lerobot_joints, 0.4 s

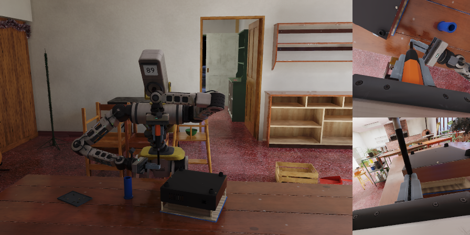R joints 28 50 -74 123 -16 12 -124, 298 32 132, 17 98 -1, 98 -17 0, 3. L joints 113 24 -85 118 -65 93 97, 298 37 288, 1 0 -100, 2 -100 0, 27. Torso joints 370. Base. Camera 1741 262 702, -97 -9 -21, -9 100 -1
{"right_j1.pos": 28.5, "right_j2.pos": 49.6, "right_j3.pos": -73.6, "right_j4.pos": 122.6, "right_j5.pos": -16.4, "right_j6.pos": 11.7, "right_j7.pos": -123.6, "right_grip.pos": 3, "left_j1.pos": 113.1, "left_j2.pos": 23.7, "left_j3.pos": -85.0, "left_j4.pos": 117.9, "left_j5.pos": -64.8, "left_j6.pos": 92.7, "left_j7.pos": 96.7, "left_grip.pos": 25, "t1.pos": 370.3, "forward.pos": 0.0, "left.pos": 0.0, "turn_left.pos": 0.0}

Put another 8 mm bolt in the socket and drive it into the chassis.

{"right_j1.pos": 28.0, "right_j2.pos": 49.4, "right_j3.pos": -73.1, "right_j4.pos": 122.5, "right_j5.pos": -16.3, "right_j6.pos": 12.0, "right_j7.pos": -123.8, "right_grip.pos": 5, "left_j1.pos": 113.5, "left_j2.pos": 24.1, "left_j3.pos": -85.9, "left_j4.pos": 118.3, "left_j5.pos": -64.6, "left_j6.pos": 91.9, "left_j7.pos": 96.4, "left_grip.pos": 7, "t1.pos": 371.2, "forward.pos": -0.2, "left.pos": 0.0, "turn_left.pos": 0.0}
